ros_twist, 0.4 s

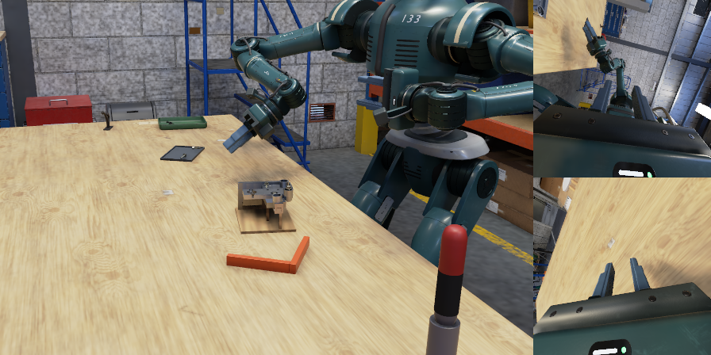R 477 -190 863, 74 -26 -63, -63 -59 -50, 29. L 400 212 1059, 0 -100 0, 0 0 100, 36. Base. Camera 1240 1105 1267, -53 -79 -31, -83 56 1

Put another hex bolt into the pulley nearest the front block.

right_twist: {linear: {x: -0.011, y: -0.176, z: -0.029}, angular: {x: 0.48, y: 0.29, z: -0.94}}
right_gripper: {position: 0.029}
left_twist: {linear: {x: 0.000, y: 0.000, z: 0.000}, angular: {x: 0.00, y: 0.00, z: 0.00}}
left_gripper: {position: 0.036}
cmd_vel: {linear: {x: 0.000, y: 0.000}, angular: {z: 0.000}}
